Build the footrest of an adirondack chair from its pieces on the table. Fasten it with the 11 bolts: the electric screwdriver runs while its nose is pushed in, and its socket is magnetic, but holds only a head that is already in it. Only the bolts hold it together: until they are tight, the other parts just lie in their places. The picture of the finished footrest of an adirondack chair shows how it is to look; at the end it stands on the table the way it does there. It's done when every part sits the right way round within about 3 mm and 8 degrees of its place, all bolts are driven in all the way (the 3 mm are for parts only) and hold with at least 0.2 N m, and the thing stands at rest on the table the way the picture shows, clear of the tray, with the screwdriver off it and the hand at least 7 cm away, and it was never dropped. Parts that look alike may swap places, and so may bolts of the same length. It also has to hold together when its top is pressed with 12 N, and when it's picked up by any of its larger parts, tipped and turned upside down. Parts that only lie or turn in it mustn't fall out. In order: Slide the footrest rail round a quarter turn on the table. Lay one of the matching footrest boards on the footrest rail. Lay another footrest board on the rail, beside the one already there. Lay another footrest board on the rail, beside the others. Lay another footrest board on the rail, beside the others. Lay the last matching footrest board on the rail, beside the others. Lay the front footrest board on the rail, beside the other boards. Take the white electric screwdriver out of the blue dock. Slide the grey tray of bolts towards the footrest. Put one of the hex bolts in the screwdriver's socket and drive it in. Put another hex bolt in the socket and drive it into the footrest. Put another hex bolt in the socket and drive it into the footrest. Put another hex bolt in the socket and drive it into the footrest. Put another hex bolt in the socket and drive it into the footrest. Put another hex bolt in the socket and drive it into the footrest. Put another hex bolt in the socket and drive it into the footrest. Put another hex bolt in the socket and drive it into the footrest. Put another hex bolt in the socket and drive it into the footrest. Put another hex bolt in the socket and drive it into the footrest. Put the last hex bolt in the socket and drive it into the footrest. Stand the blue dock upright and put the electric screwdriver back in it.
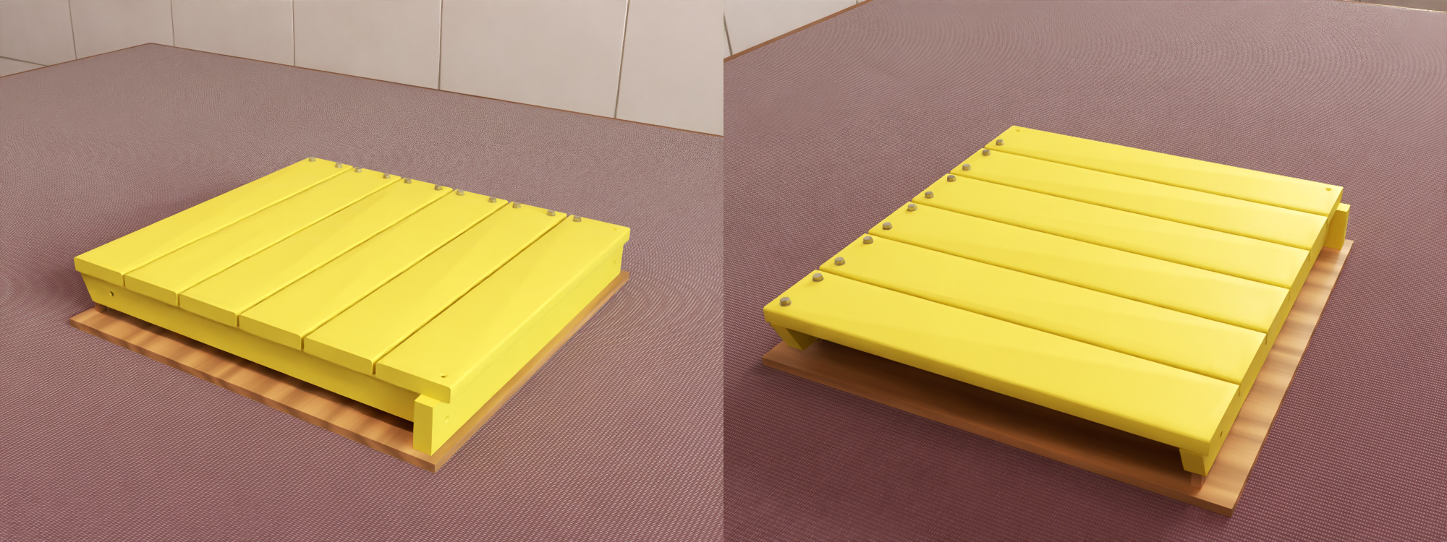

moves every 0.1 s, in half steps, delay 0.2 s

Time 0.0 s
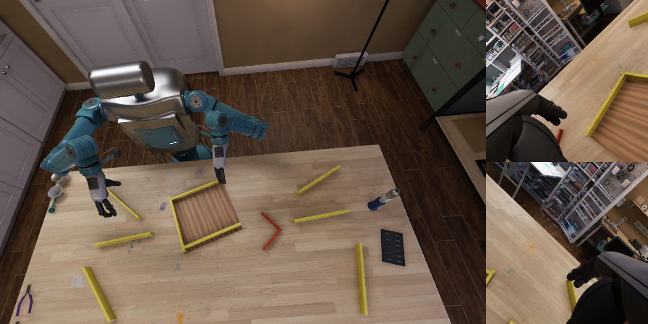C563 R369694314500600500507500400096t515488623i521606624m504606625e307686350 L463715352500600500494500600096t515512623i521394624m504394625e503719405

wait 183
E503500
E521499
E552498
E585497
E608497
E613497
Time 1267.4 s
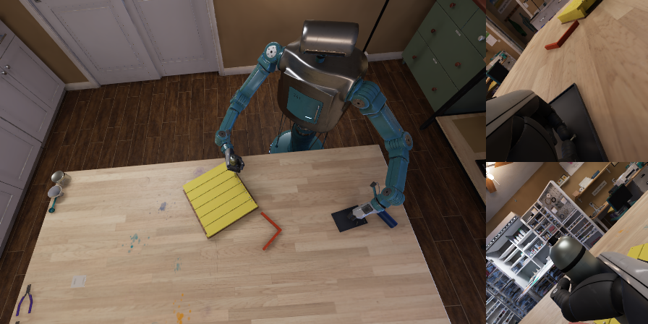C563 R489740363589502454454503411000t535564602i520538568m506537567e481746474 L620791317495600497589505545000t518461604i519445606m506457570e672741392

L500508500m500500497
Ri501508490 Lm500500497
Rt500502499 L500510500t500500501i500500501m500499498
Lm500499500
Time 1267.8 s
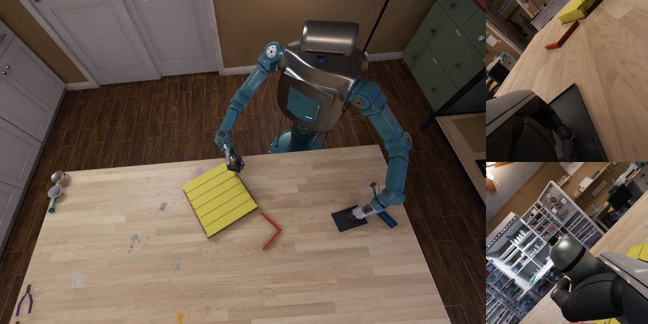C563 R489740363589502454454503411000t535564602i520538568m505537567e481746474 L620791317495600497589506545000t518460604i519446606m507457566e672741392

L500508500t500501501i500499501m500499502
Ri502507490m500509490 Lt500500501m500500503
Rt499502499 Lt500499500i500501500m500500502
Lt500498500i500502500m500500499
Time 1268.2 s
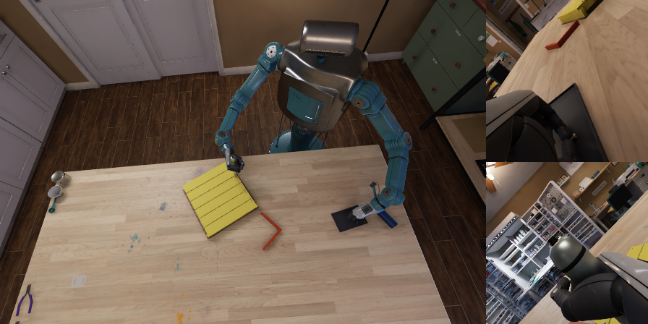C563 R489740363589502454454503411000t535564602i520538568m505537567e481746474 L620791317495600497589506545000t518460604i519446606m507456567e672741392

Rt499501499 Lm500500497
hold
L500510500t500497499m500499498
Li500502499m500499498
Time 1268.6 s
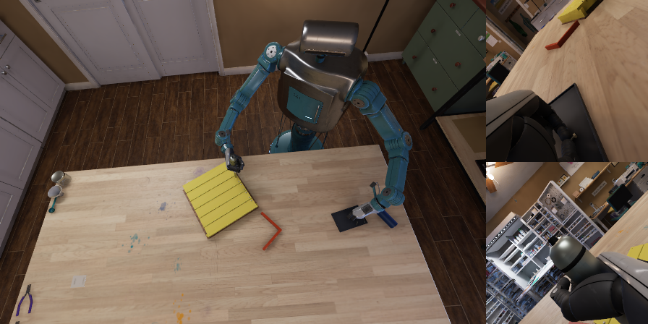C563 R489740363589502454454503411000t535564602i520538568m505537567e481746474 L620791317495600497589506545000t518460605i519446606m507456565e672741392

Ri501508490 L500508500
Rm500509489
hold
hold
Ri500508490
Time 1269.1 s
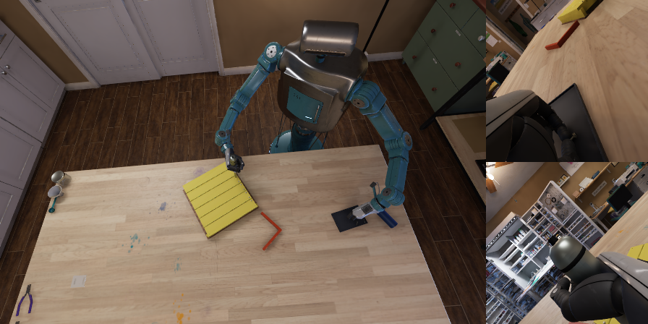C563 R489740363589502454454503411000t535564602i520538568m505537567e481746474 L620791317495600497589506545000t518460605i519446606m507455563e672741392

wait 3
Rt500502500
Rm500509490
hold
hold
Rt499503498i501507490
hold
hold
Rt499502499
R500510500t499501499
R500504500502500500500i502507490 L500504500
R500496500 L500498502
R500492498500500500500 L500490500
R500486500 L498482500
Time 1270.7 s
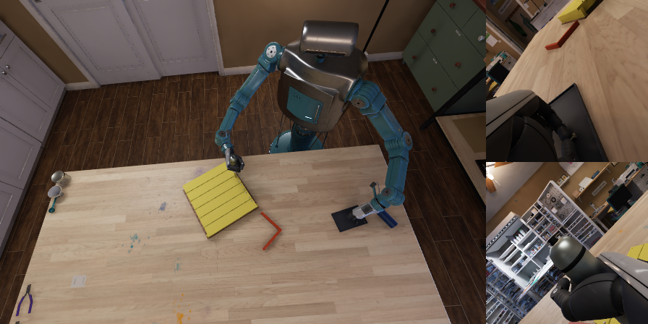C563 R489739363589503454454503411000t535564603i520538568m505537567e480746475 L620791317495600497589506545000t518460605i519446606m507455563e672741392

R503474504 L498468502502500502500i501503499
R506464507498498498500 L493456508506500501500
R515466511495492497500 L481452516515500501500
R524468515493486495500i501508490 L467456527526500505500t500497499
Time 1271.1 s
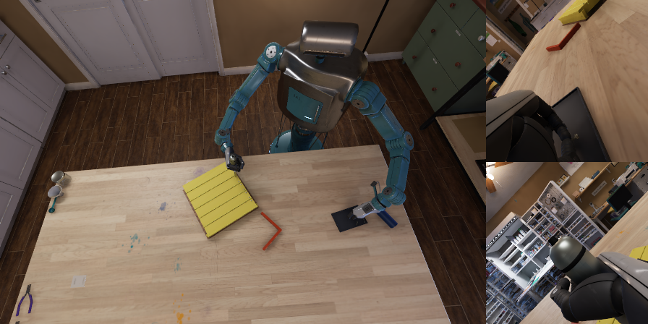C563 R489736363589502454454503411000t535564603i520538568m505537567e479745475 L620786317495600498589505545000t518460605i519446607m507455563e674738391

R538472525489480494500 L453464540538500506500i500503499
R550476533485476489500 L441472551548500506500
R559482539483470487500 L431480559555502507500i500504498
R566486541481468486500m501510491 L428486566559502508500t500496498
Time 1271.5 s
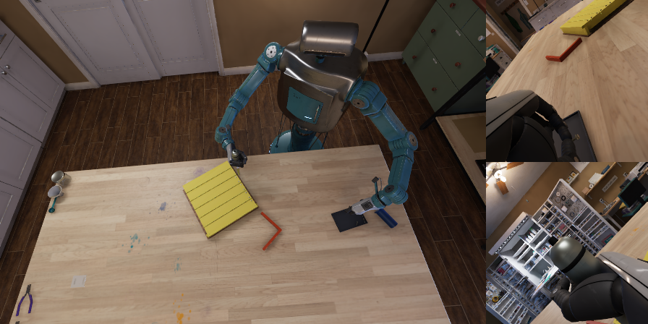C563 R495729368593495465464499407000t535564603i520538568m505537567e481747475 L612777325492598520589498546000t518460605i519447607m507455563e672735385

R569484545478466484500 L424490569561502508500
R571482545478464484500 L424490569561500510500
R568484543479464486500e530514488 L426492567561500510500
R566484543481466486500 L426494567561500508500
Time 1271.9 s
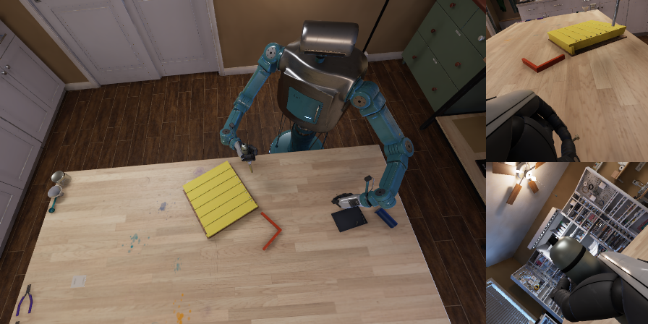C563 R509725378597480488486488402000t535564603i520538568m506537567e488753474 L596774340488580558590484541000t518460605i519447607m507455563e662738379

R566484543481466486500m500509490 L424492567559502508500
R568482543479464486500i501507489 L422492567559502508500
R568484543478464484500 L423494569561500508500
R568486541481468486500 L424496569561500508500
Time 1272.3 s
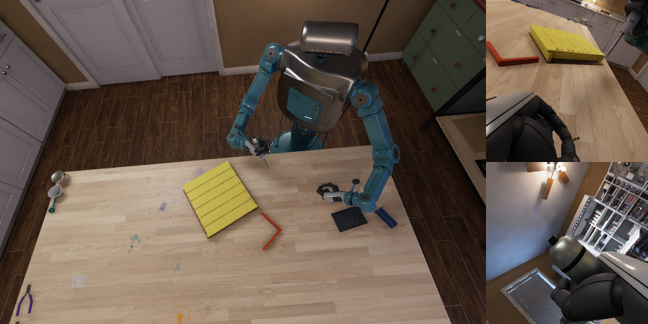C563 R523721388594470516508474404000t535564603i520538568m506537567e496756471 L580770356485547587592474530000t518460605i519447607m507455563e650746378

R565492536483472487500 L426494568557500509500
R557498527486476491500 L430494564553500507500
R546506515489482494500m499509490 L440496553546500507500
R536514507493488495500e516498487 L453498540536500505500
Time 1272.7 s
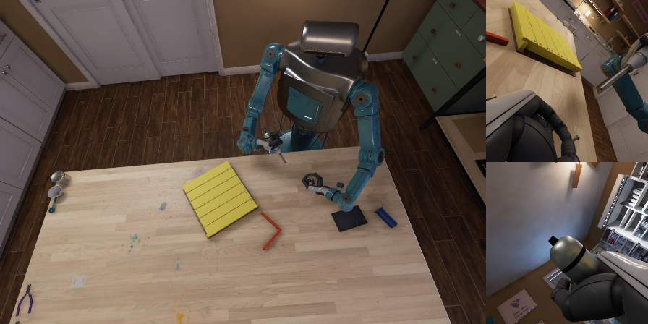C563 R537719397584464540524460412000t535564603i520538568m506537567e504758468 L564767371484506598593468517000t518460605i519447607m507455563e639755383

R525516501496494499500 L469500529523500503500
R516516497e499496494 L483500518515500501500
R509512496 L494500509
R505508497e491494496
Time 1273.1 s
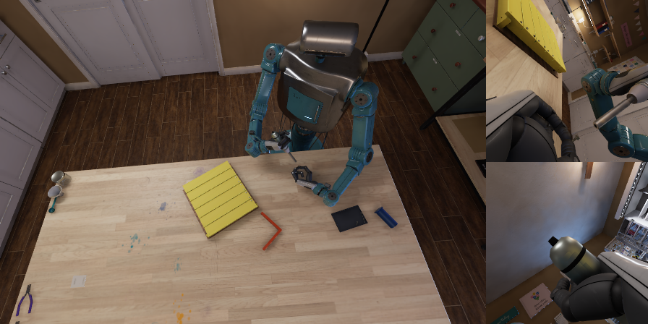C563 R543722398580463548530455416000t535564603i520538568m505537567e507758466 L556766378484482597594468509000t518460605i519447607m507455563e633759387

Ri501508490
R500500500m501509490
R500500500498500500500
hold
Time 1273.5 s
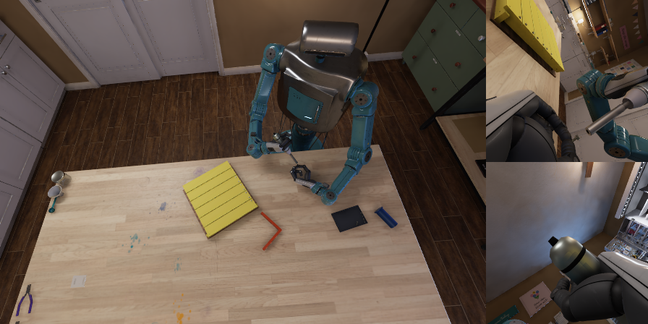C563 R544723398580463548530455416000t535564603i520538568m505537567e506757465 L555766379484481597594468509000t518460605i519447607m507455563e633759388

Lt501496498
hold
hold
hold
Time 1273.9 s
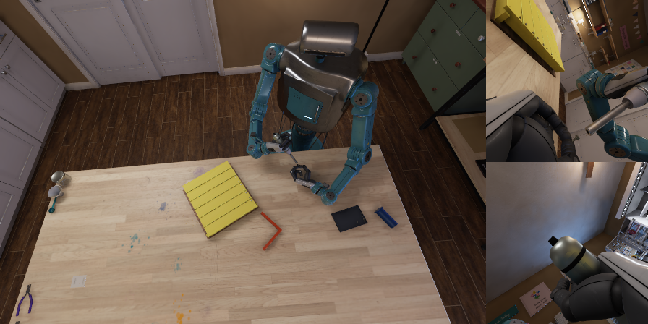C563 R544723398580463548530455416000t535564603i520538568m506537567e506757465 L555766379484481597594468509000t518460605i519447607m507455563e633759388

hold
hold
hold
hold
Rm500510491
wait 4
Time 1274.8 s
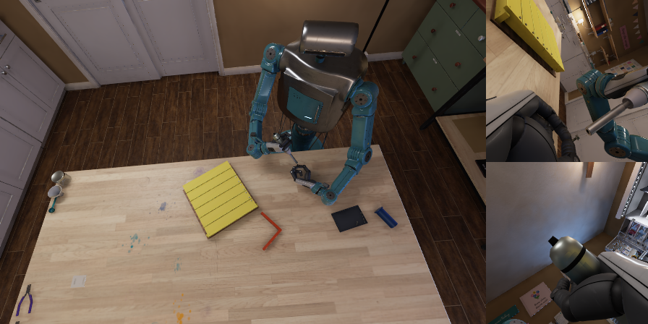C563 R544723398580463548530455416000t535564603i520538568m505537567e506757465 L555766379484481597594468509000t518460605i519447607m507455563e633759388

hold
hold
hold
Rm499509490
hold
hold
hold
Rm500509490
hold
Rm501509490
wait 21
Ri502508490m500509490
hold
hold
hold
hold
hold
Ri501508490
hold
hold
hold
hold
Rm499510490
hold
hold
hold
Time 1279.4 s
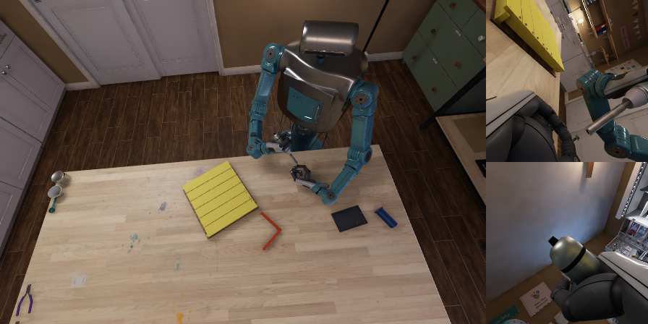C563 R544723398580463548530455416000t535564603i520538568m505537567e506757465 L555766379484481597594468509000t518460605i519447607m507455563e633759388

hold
hold
Rm501509490
hold
Ri501508490
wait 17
Rm499510491
hold
hold
hold
hold
Rm501509490
hold
hold
hold
L500496500i501504497
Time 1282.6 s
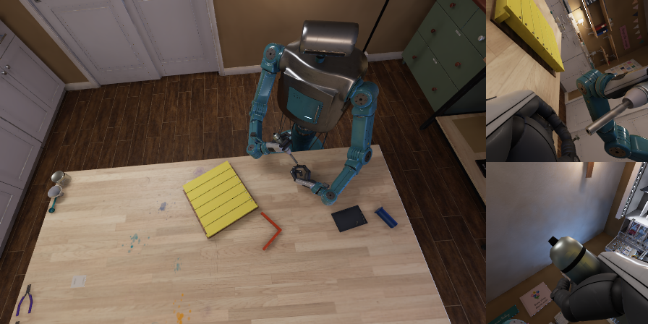C563 R544723398580463548530455416000t535564603i520538568m506537567e506757465 L555766379484481597594468509000t518460605i519447607m507455563e633759388

L496488501
L496482503t501495498i501505497
L496486503
L498492500
L496496501
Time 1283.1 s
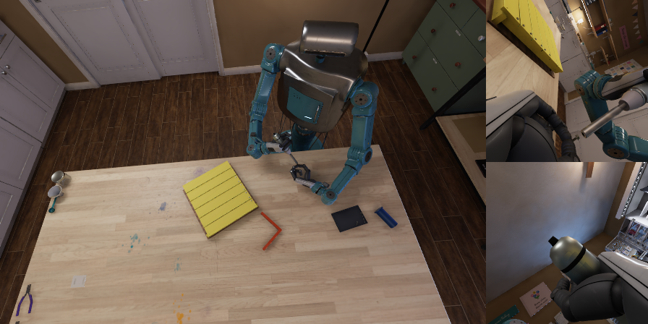C563 R544723398580463548530455416000t535564603i520538568m506537567e506757465 L555763379484481597594468509000t518459606i519447607m507455563e634759388

L496500503
hold
L499500504
L497500505
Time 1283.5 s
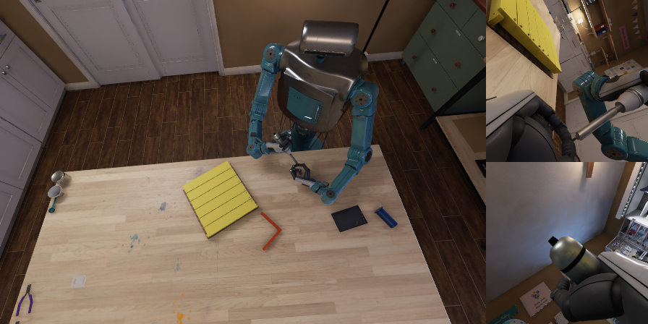C563 R544723398580463548530455416000t535564603i520538568m506537567e506757465 L554763380484481597594468509000t518459606i519447607m507455563e633759388

hold
hold
L500498500493502497500
L502496498483506487500
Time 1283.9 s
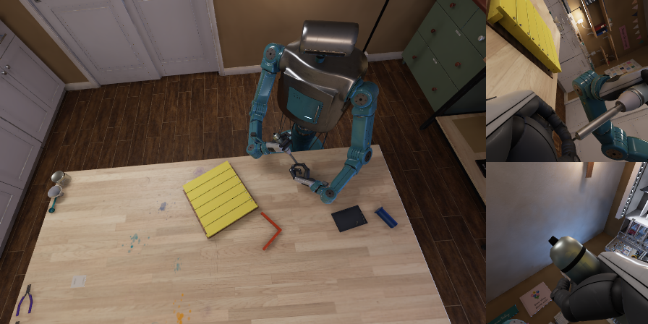C563 R544723398580463548530455416000t535564603i520538568m506537567e506757465 L554763380484481597594468509000t518459606i519447607m507455563e633759388

L503494495475510477500
L505494495470510472500
L503494495468510472500
Rm499509490 L503494495468512472500
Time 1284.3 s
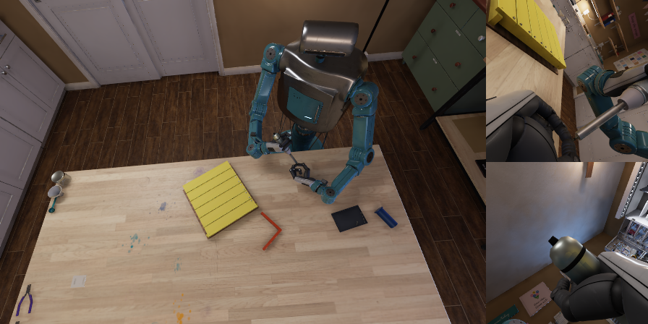C563 R544723398580464548530455416000t535564603i520538568m506537567e506757465 L554763380488495599591459509000t518459606i519447607m507455563e635755383

L503494495471504477500
L504496497474486493500
L504496501477472507500
L502496502478468511500
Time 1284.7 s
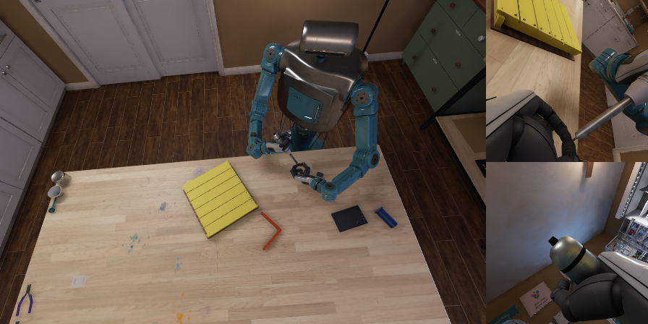C563 R544723398580463548530455416000t535564603i520538568m505537567e506757465 L555763379493519598583446517000t518459606i519447607m507455563e638751378

L502498502478468513500
Rm501509490 L500498502478468513500
L503500504480468512500
L503500504480470512500
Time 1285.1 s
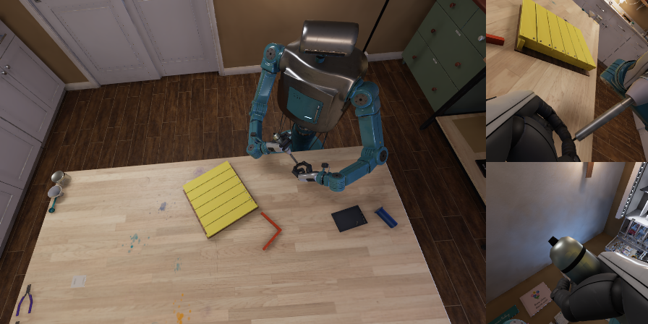C563 R544723398580463548530455416000t535564603i520538568m505537567e506757465 L555763378469533589580458543000t518459606i519447607m507455563e651752385

L503500504478470513500
L500498502478468511500
L501498504478468511500
L501498504478468513500e522522567
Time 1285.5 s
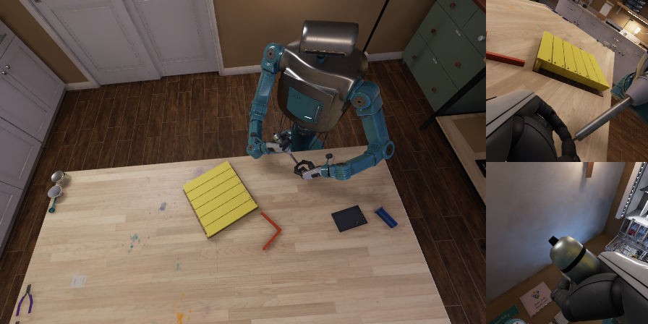C563 R544723398580463548530455416000t535564603i520538568m506537567e506757465 L554763378447543574570473566000t518459606i519447607m507455563e660753395

L501500504478468513500
L499500504478468513500
L499498504478468513500i501505497
L499498504478468513500
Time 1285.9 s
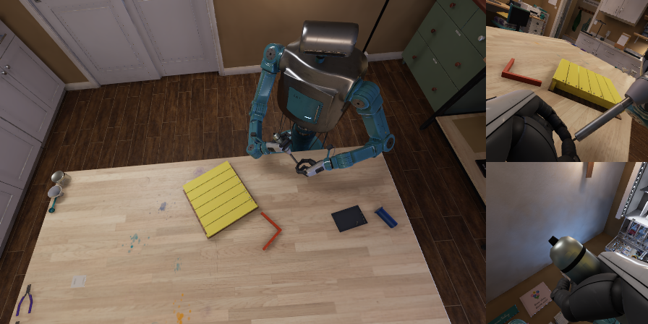C563 R544723398580463548530455416000t535564603i520538568m506537567e506757465 L554763378429547552554491583000t518459606i519447607m507455563e663758410

L499500504478468511500
L499500504478470511500
L501500504484476510500
L501500504491486506500
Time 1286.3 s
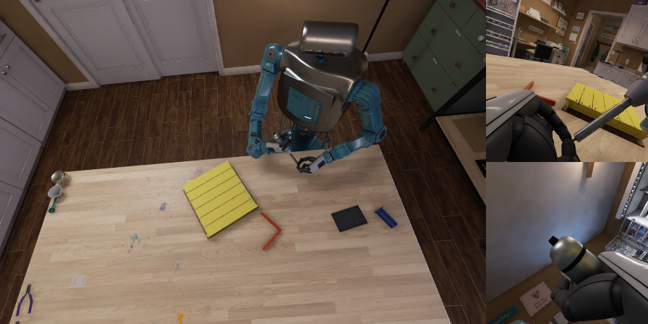C563 R544723398580464548530455416000t535564603i520538568m506537567e506757465 L553763377416547526533509594000t518459606i519447607m507455563e659763430

L498502502
hold
hold
Rm499509490
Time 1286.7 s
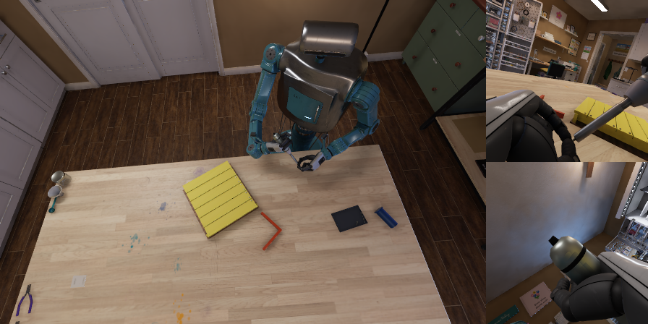C563 R544723398580463548530455416000t535564603i520538568m506537567e506757465 L553763377412545515525516596000t518459606i519447607m507455563e657764437

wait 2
Lt501496498
Rm500509490 Lt501497498i501504498
L500500500i501503498
L502502500
L504504499t501498499
L506508499
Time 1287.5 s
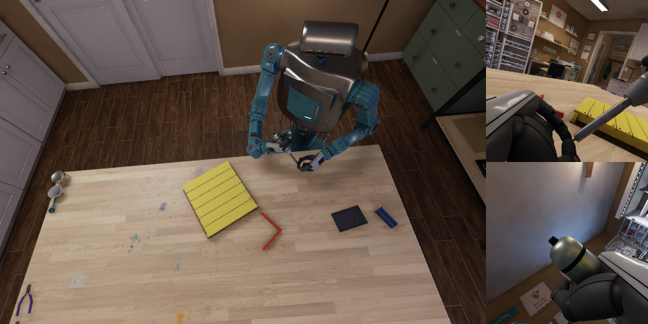C563 R544723398580463548530455416000t535564603i520538568m505537567e506757465 L553763377412545516525516596000t518459606i520447607m507455563e657764437

R500498500 L505508497i500503499m500500501
Rm501509490 L504506497
hold
Lm500500501
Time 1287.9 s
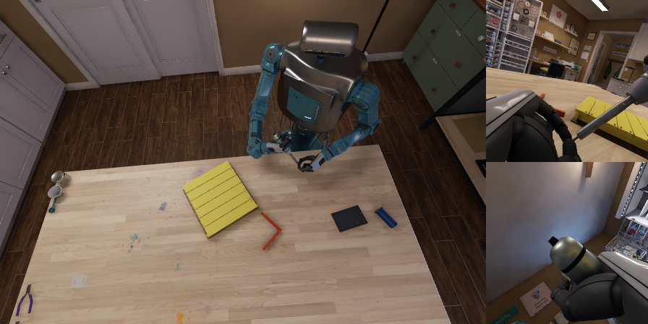C563 R544723398580463548530455416000t535564603i520538568m505537567e506757465 L554764377412545516525516596000t519460606i519447607m507455564e658763436

hold
hold
Li500502498
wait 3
Rm500509490 Lt499498499
hold
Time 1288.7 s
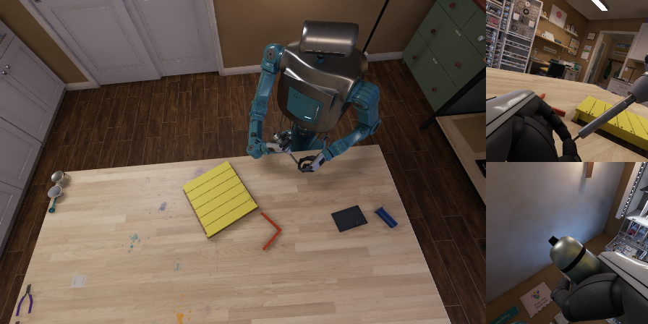C563 R544723398580463548530455416000t535564603i520538568m506537567e506757465 L554764377412545515525516596000t519460606i519447607m507455564e658763436

hold
hold
Lm500501501
hold
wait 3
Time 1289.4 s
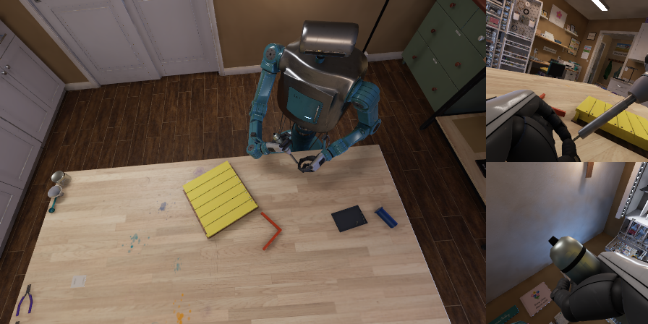C563 R544723398580463548530455416000t535564603i520538568m506537567e506757465 L554764377412545515525516596000t518459606i519446607m507456565e658763436

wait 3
Rm499509490
hold
hold
Rm500509490
hold
hold
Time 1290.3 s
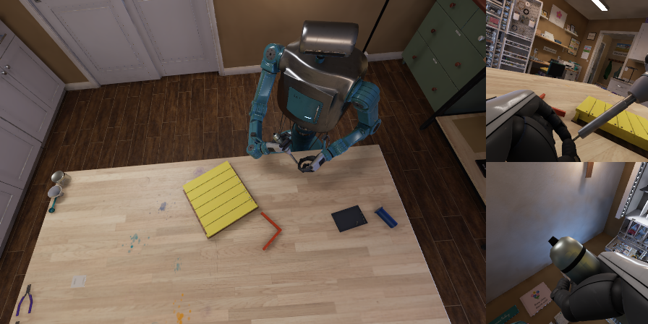C563 R544723398580463548530455416000t535564603i520538568m505537567e506757465 L554764377412545515525516596000t518459606i519446607m507456565e658763436

hold
hold
hold
Rm501509490
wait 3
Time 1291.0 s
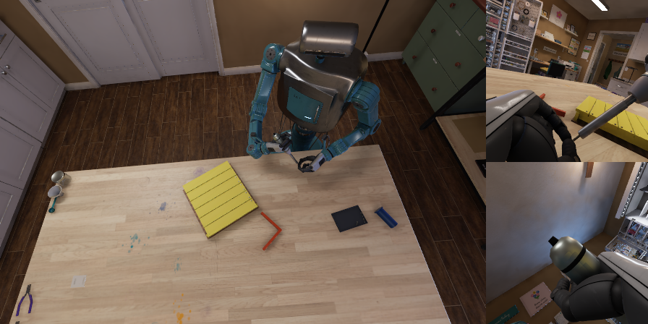C563 R544723398580463548530455416000t535564603i520538568m506537567e506757465 L554764377412545515525516596000t518459606i519446607m507456565e658763436

hold
hold
hold
hold
hold
Rm500509490
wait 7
Ri502507490
hold
hold
L500502500t500499499i500501499
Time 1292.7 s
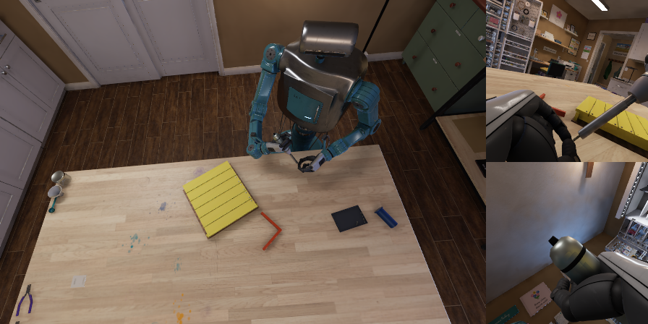C563 R544723398580463548530455416000t535564603i520538568m506537567e506757465 L554764377412545515525516596000t518459606i519446607m507456565e658763436

Lt500501500i500499500
Rm499509490
Lt500502500i500498500
Ri501508490 Lt500503500i500497500
Lt500504500i499496500
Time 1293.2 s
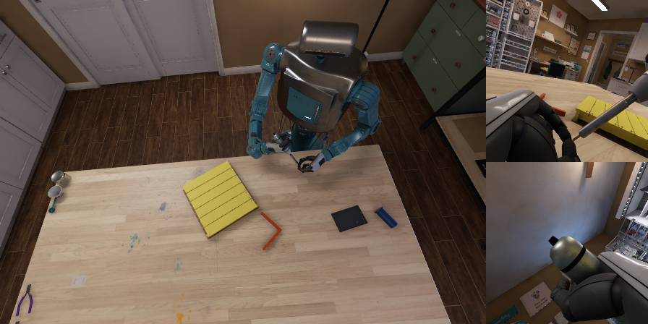C563 R544723398580463548530455416000t535564603i521538568m505537567e506757465 L554764377412545515525516596000t518460606i519445607m507456565e658763436

Rm500509490 Lt500504500i499496500m500500502
Lm500501505
Lm500500506
Lm500500505
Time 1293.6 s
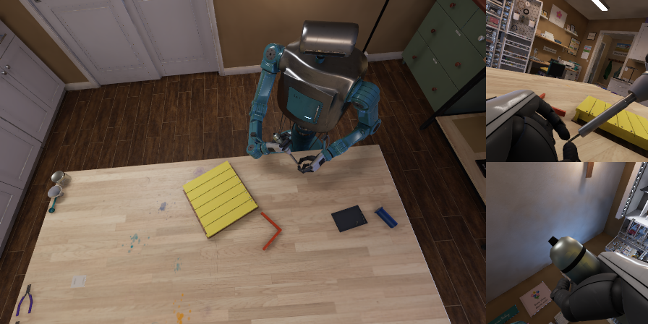C563 R544723398580463548530455416000t535564603i520538568m505537567e506757465 L554764377412545515525516596001t518465606i518441607m507457568e658763436

R498496500 L502500500t499501501i500500501
R496494501m501509490 L502502500m500500502
R491488504i501508490 L504506499m500500502
R485482507 L507510496
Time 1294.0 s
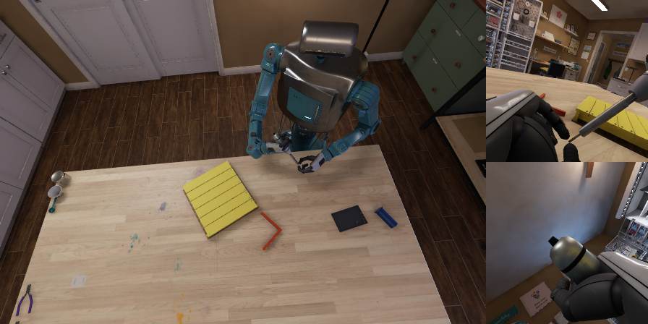C563 R544723398580463548530455416000t535564603i520538568m505537567e506757465 L554765377412545515525516596003t518466607i518440608m507457573e659763436

R477478507500504502500 L509512496
R469478500503508504500 L509514496
R462482494508512507500 L505512495
R452486486510516508500 L499508494
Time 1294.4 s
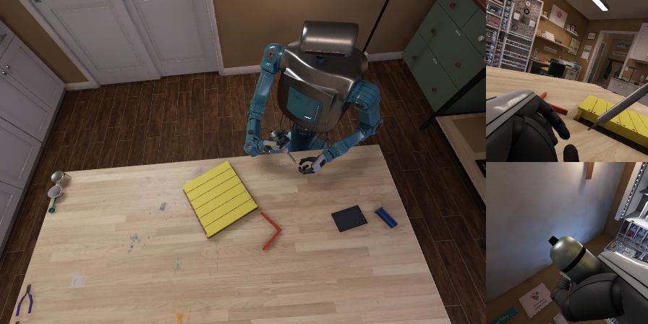C563 R539719398581464545528456415000t535564603i520538568m506537567e503757467 L556767376412545515525516596003t517466607i518440608m507457574e661762435

R445494479513522512500 L482504492502502498500
R441500473515526513500m500509490 L461502490501506496500
R439504470517528513500e454486526 L439498484501508496500
R438506468519530514500 L424494479503510495500
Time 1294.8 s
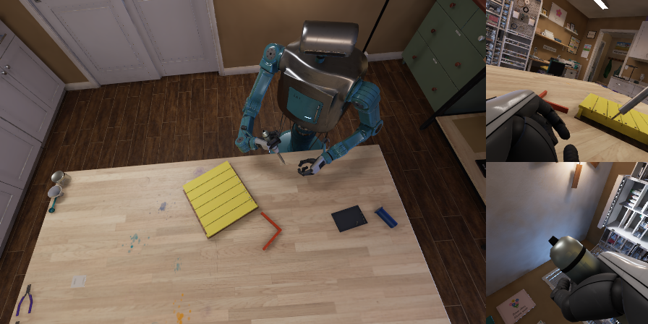C563 R528718394590466529518466407000t535564603i520538568m506537567e495755471 L552768374413546517527515595003t517466607i518440608m507457574e658764432

R438504466517530515500 L411492476503510493500
R438504466517530515500 L402494473502512491500
R435504464519530514500 L398494472502512491500
R436502466519530514500 L396494473505512493500
